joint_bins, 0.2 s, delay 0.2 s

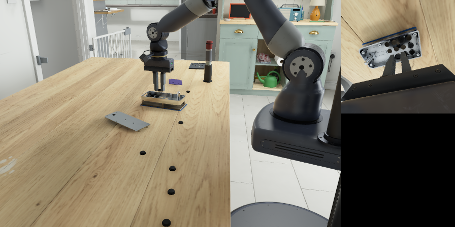R joints 0 48 73 0 59 84, 584 -4 69, -1 -1 -100, 99 11 -1, 17. Torso joints 430. Base. Camera -5 991 429, 44 -81 -38, -88 -47 0

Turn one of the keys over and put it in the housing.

128 130 126 128 127 129 33 128 128 128 128
